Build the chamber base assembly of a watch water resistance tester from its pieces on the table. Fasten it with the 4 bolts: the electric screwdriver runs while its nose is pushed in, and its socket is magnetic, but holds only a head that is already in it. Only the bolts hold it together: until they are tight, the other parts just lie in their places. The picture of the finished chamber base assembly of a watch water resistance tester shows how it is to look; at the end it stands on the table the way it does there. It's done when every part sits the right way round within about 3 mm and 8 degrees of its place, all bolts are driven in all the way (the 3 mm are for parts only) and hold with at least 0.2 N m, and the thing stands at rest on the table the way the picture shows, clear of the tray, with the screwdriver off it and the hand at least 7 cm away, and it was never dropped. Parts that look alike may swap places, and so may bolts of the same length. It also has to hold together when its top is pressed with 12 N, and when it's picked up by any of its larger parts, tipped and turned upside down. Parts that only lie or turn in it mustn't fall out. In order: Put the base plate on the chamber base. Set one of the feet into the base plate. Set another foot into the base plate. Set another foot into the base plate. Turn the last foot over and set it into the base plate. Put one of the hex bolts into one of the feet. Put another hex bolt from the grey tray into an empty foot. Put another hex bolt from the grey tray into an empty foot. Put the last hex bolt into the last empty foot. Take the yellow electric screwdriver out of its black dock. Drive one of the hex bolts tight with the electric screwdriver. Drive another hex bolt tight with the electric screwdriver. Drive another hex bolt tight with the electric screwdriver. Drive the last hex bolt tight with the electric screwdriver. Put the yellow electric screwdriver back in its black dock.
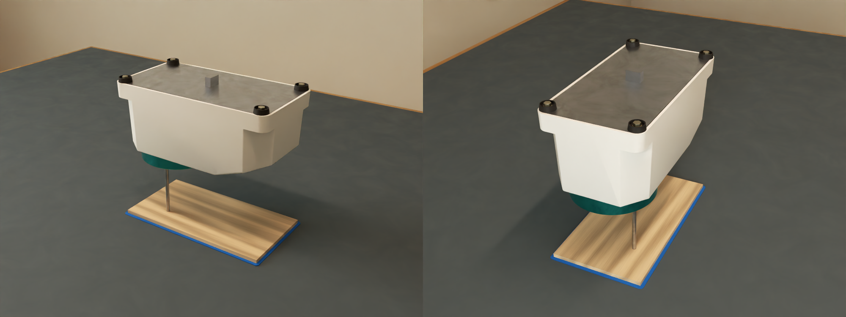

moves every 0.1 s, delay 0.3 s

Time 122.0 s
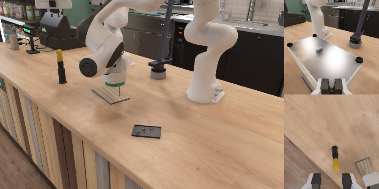C524 R374545626501600500599499516030e477473685 L466579521514520597599501486008e543492503

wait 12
L500501500500500501500
L500501500501500502500
L500501500
L500502500
hold
hold
hold
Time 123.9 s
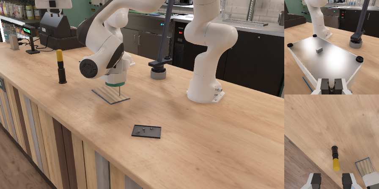C524 R374545626501600500599499516030e477473685 L466579521513520597599503486008e543492503

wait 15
L500501500499500500500
L500501500498500500500
hold
L500501500
L500502500
L500503500
